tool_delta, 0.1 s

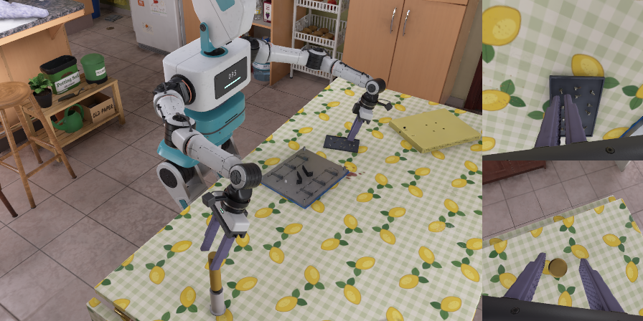R -95 922 791, -37 92 -16, -41 0 91, 60. L 462 1123 1627, -25 97 3, -11 0 -99, 7. Base. Camera 1153, -1 61 79, 100 2 0

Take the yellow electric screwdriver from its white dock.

R482497537501500500500 L500500500500500500501 B500500500
